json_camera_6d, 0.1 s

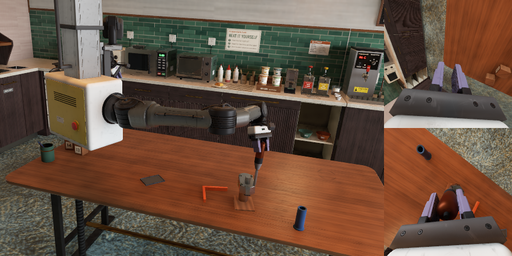R 309 93 1453, 10 99 -3, -87 8 -49, 36. L -462 -312 2029, 17 61 77, -34 77 -53, 20. Base. Camera 867, 6 -94 -33
{"right": {"position": [0.309, 0.093, 1.453], "rotation": [0.484, -0.078, -0.872, -0.869, 0.075, -0.489], "gripper": 0.036}, "left": {"position": [-0.462, -0.312, 2.029], "rotation": [0.923, 0.172, -0.344, -0.343, 0.773, -0.534], "gripper": 0.020}, "base": [0.000, 0.000, 0.000]}

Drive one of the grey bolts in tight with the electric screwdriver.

{"right": {"position": [0.306, 0.102, 1.454], "rotation": [0.480, -0.082, -0.873, -0.870, 0.082, -0.486], "gripper": 0.026}, "left": {"position": [-0.463, -0.313, 2.029], "rotation": [0.922, 0.173, -0.345, -0.345, 0.772, -0.534], "gripper": 0.020}, "base": [0.000, 0.000, 0.000]}
